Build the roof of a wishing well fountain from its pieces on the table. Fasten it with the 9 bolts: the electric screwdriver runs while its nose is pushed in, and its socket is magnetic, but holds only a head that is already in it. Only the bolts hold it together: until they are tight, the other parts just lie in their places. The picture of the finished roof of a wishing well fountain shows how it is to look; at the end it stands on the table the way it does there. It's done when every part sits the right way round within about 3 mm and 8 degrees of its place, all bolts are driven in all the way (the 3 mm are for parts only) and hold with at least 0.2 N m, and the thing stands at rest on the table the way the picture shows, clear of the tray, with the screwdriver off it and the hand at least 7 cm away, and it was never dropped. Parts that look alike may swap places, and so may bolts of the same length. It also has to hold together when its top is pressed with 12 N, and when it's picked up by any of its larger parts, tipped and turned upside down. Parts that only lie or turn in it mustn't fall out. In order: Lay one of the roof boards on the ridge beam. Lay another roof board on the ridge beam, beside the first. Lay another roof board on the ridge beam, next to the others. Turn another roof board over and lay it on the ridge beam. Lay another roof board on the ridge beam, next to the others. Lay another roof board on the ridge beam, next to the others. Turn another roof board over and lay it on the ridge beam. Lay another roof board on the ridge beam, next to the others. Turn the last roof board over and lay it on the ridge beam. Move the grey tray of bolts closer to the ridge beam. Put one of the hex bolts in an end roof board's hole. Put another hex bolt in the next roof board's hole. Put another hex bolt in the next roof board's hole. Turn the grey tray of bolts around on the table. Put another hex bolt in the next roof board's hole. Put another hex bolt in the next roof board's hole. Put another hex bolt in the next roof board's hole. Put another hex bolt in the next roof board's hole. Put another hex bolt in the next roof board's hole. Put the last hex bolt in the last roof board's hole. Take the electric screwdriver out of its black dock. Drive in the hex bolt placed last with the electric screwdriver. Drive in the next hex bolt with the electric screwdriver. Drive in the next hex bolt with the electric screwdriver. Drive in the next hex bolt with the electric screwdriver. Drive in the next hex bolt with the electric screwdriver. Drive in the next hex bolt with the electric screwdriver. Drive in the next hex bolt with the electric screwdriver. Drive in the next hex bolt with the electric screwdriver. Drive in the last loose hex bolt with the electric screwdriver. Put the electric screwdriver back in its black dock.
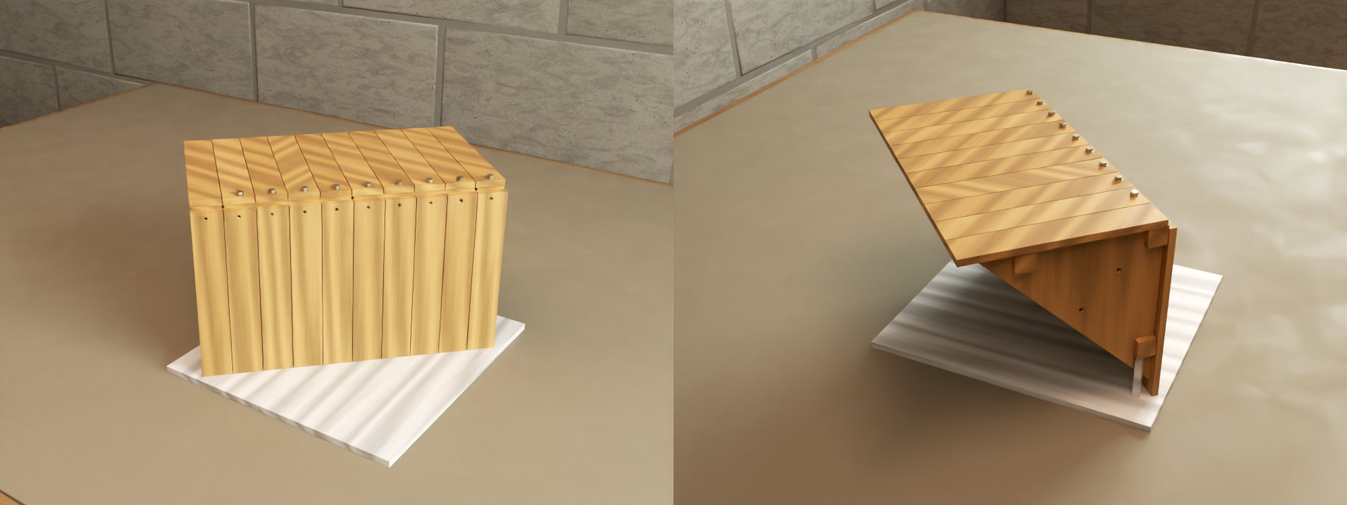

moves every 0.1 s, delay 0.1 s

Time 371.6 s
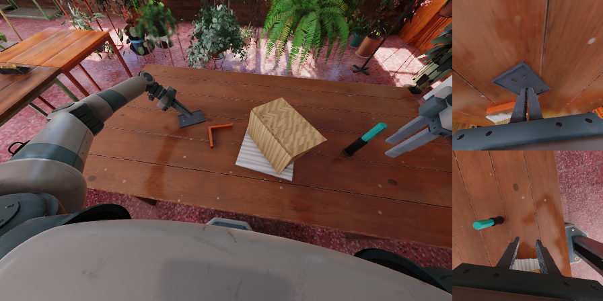C559 R627600311500600500449500414044e664542235 L451655404566575492513500599006e385587330

L538464470511520506500
L543466467515526507500
L545468465519531508500
L545471465521533508500e508481512
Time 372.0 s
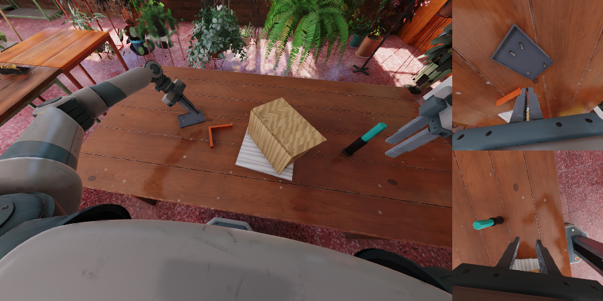C559 R627600311500600500449500414044e664542235 L466642393556582488541485590006e381580330

L544473466523534508500
L543475468524535508500
L542478470525535508500
L541479472525535507500
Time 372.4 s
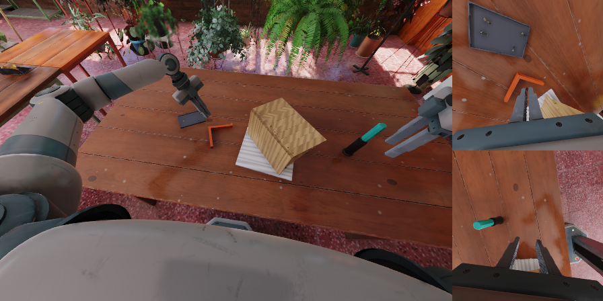C559 R627600311500600500449500414044e664542235 L479635383545589491571470564006e383575333

L540481474525535506500
L540482474525535505500
L540482474526535504500
L541482475526535504500e522489514
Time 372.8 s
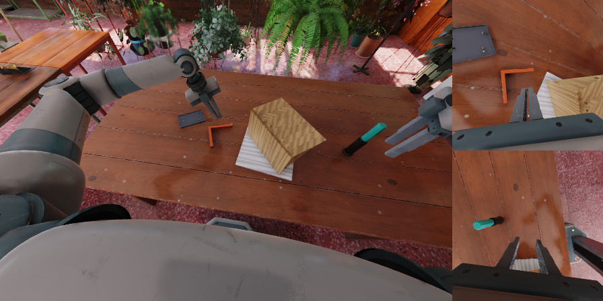C559 R627600311500600500449500414044e664542235 L495628373537593504592463513006e391571339

L542482474526534503500
L544482474526534502500
L546481472526535501500
L548480471526535501500
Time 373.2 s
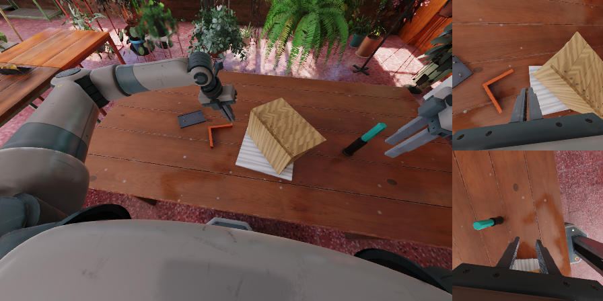C559 R627600311500600500449500414044e664542235 L508623366538591516590468470006e397568343

L550481469525535500500e533492514
L553481468525534499500
L554483467522532499500
L553484468520528498500
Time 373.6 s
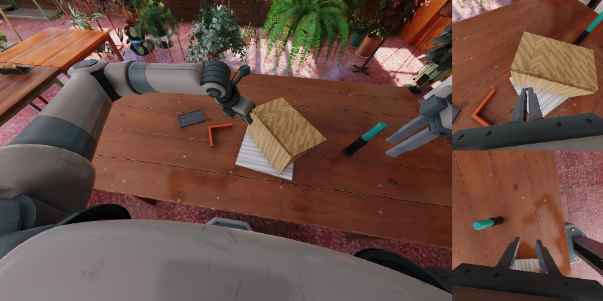C559 R627599311500600500449500414044e664542235 L526616355547585526568484429006e408565347

L547488472515522498500
L541492476512517498500
L531498482507511499500
L522503487
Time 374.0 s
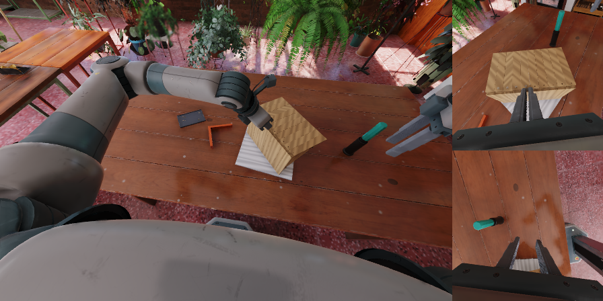C559 R627599311500600500449500414044e664542236 L543612345555579527546498411006e424565351

L512503493
Le507499501
hold
hold
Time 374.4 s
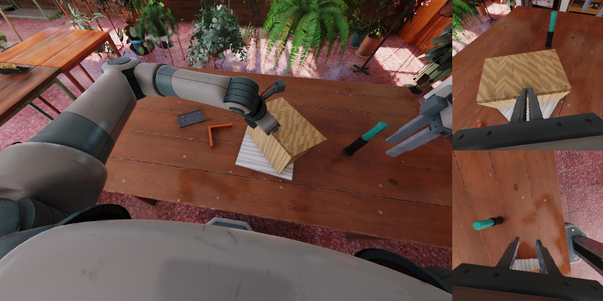C559 R627599311500600500449500414044e664542236 L546613344556578527544499410006e428565351

L499499499
L499500499501500500500
hold
hold
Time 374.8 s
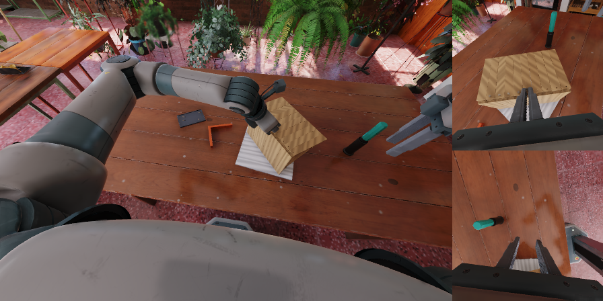C559 R627599311500600500449500414044e664542236 L546613344556578527544500410006e428565351

L499499499
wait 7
L499501499
L499502498501500500500
L499503498
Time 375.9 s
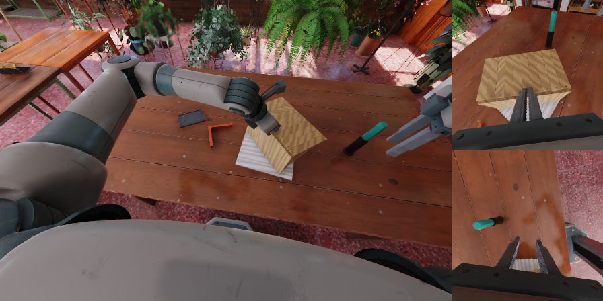C559 R627599311500600500449500414044e664542236 L546614344556578528544500410006e428565351

L499503498
L499503498
L499502499
L499501499
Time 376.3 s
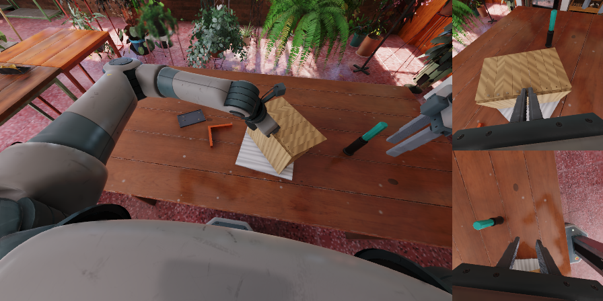C559 R627599311500600500449500414044e664542236 L546615343556578528544500410006e428566351

L499501499
L499501499
L499501499
hold
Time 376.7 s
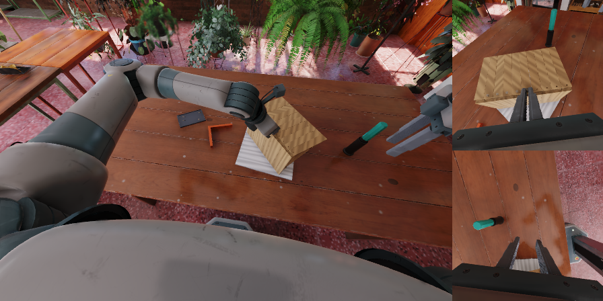C559 R627599311500600500449500414044e664542236 L546615343556578528544501410006e428567351

L499501499
L499501499
L499502499
L499502499
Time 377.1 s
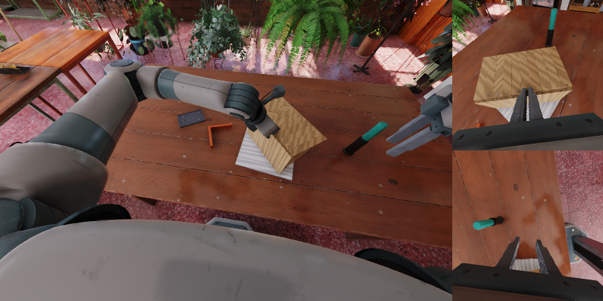C559 R627599311500600500449500414044e664542236 L546616343556578528544501410006e428567351

L499502499
hold
L499501499
hold
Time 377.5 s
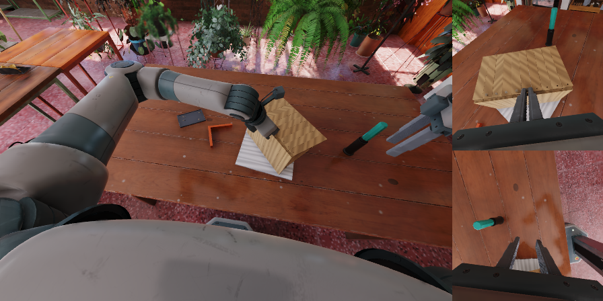C559 R627599311500600500449500414044e664542236 L546617343556578528544501410006e428568351

hold
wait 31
L499499499500500500515
L499499499500500500506
hold
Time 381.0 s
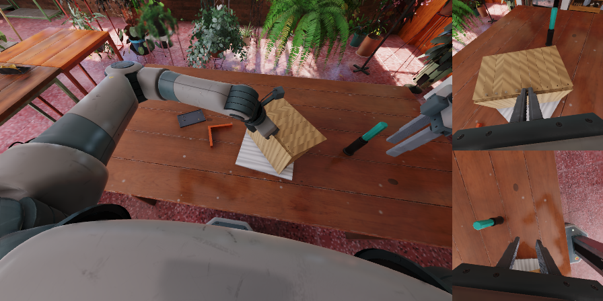C559 R627599311500600500449500414044e664542236 L546617343556578528545501410018e428568351

hold
L499499499
L499498499
L498497499
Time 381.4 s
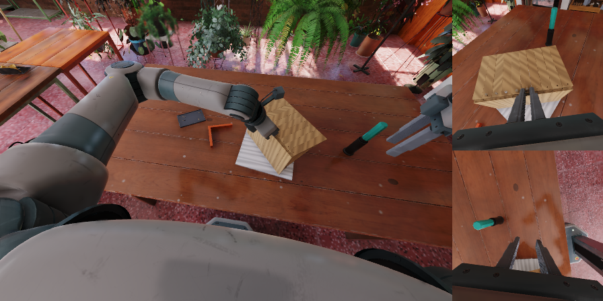C559 R627599311500600500449500414044e664542236 L546617343556578528544500410012e428568351

L497494498
L496490498
L490490502499499500500
L483494508498497501500
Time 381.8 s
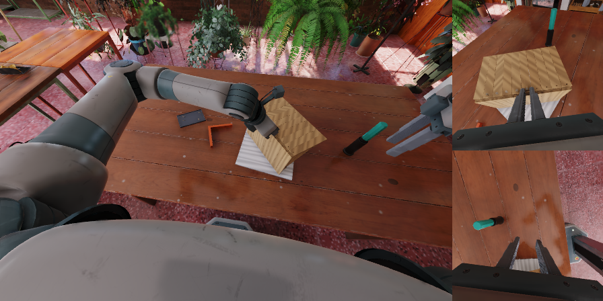C559 R627599311500600500449500414044e664542236 L546615343556578528544500410012e427566351

L472500518494492502500
L461507526488486504512e470494495
L453511534483480505500
L449515536478474506500
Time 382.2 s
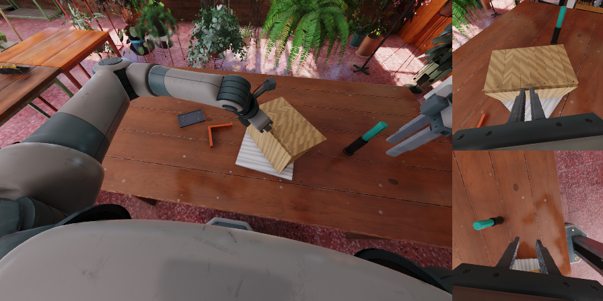C559 R627600311500600500449500414044e664541236 L536616350550582527554494416024e418565350

L449517536475470506500
L451517534474468505500
L454516532474467504500
L456515529474467503500e483502495
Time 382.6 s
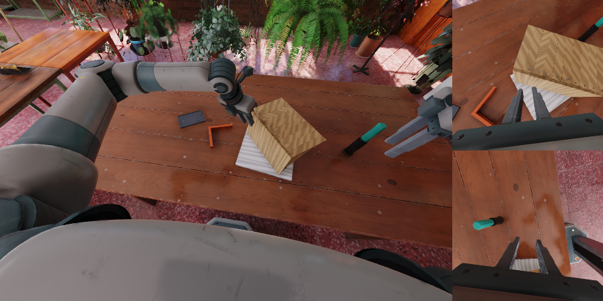C559 R627600311500600500449500414044e664542235 L519623363537592516580478444024e409567347

L458514528475466502500
L460513527475466501500
L463513526475466500500
L464514526476465499500
